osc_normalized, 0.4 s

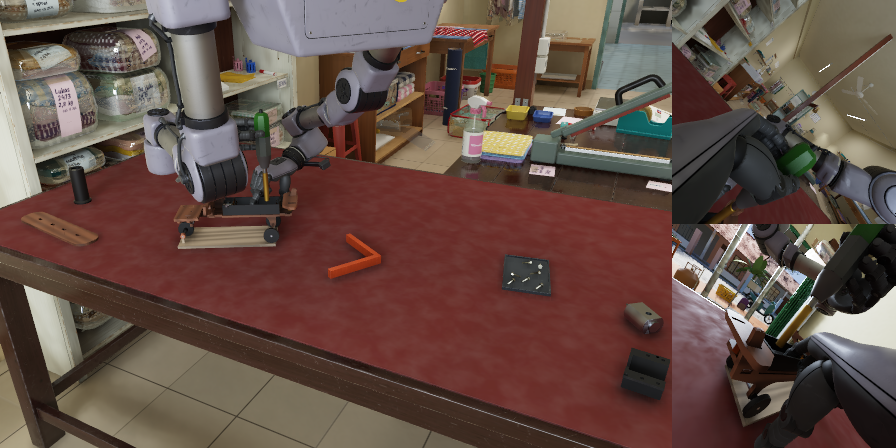R 435 -55 819, -13 43 -89, -24 86 45, 71, tips 15 -12 123, 26 104 124, 5 44 74, -11 40 66, -27 38 59. L 395 -35 1031, -49 -87 0, -87 49 -4, 27, tips 15 -24 124, 22 -66 125, 5 -67 125, -13 -67 121, -31 -61 109. Base. Camera -769 480 1391, 77 -47 -43, -53 -85 -1

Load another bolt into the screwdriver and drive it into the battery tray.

[0.000, 0.000, 0.000, 0.000, 0.000, 0.000, -0.18, 0.000, 0.000, 0.000, 0.000, 0.000, 0.000, 0.000, 0.000, 0.000, 0.000, 0.000, 0.000, 0.000, 0.000, 0.000, 0.000, 0.000, 0.000, 0.000, 0.000, 0.000, 0.74, 0.007, -0.003, 0.001, 0.000, 0.000, 0.000, 0.000, 0.000, 0.000, 0.000, -0.008, 0.003, 0.000, 0.000, 0.000, 0.000, 0.000, 0.000]
